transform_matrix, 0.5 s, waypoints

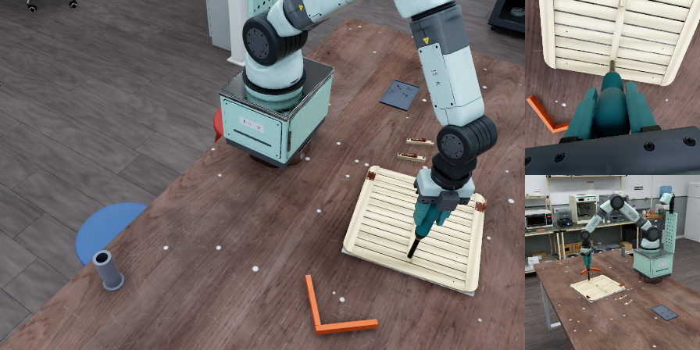R 476 -181 177, -1 0 -100, 86 50 -1, 34. Camera 485 -836 903, -37 57 -73, 84 54 0
matrix: -0.504 0.864 -0.012 0.476 0.864 0.504 0.000 -0.181 0.006 -0.011 -1.000 0.177; gripper: 0.034

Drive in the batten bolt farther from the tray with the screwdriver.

matrix: -0.503 0.865 -0.004 0.475 0.865 0.503 -0.001 -0.181 0.001 -0.004 -1.000 0.172; gripper: 0.000
